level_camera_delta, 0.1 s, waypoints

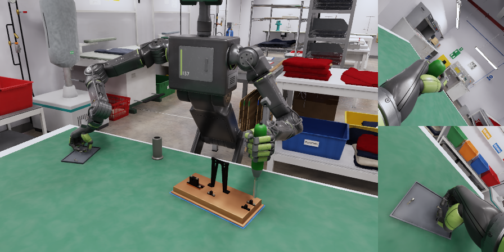R -448 562 1146, 0 100 0, -97 0 24, 3, tips 17 34 107, 19 59 108, 6 44 72, -10 41 64, -22 40 58. L 142 321 715, -85 -6 -52, -52 12 84, 0, tips 35 -63 103, 20 -36 70, 6 -34 69, -9 -31 65, -22 -29 63. Base. Camera 562, 0 36 93, 100 -1 0

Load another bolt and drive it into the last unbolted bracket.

R500500500500500500501t500500500i500501500m500500502r500500501l500500499 L500500500500501499500t499498499i501492486m500489488r499488488l500490485 B500500500
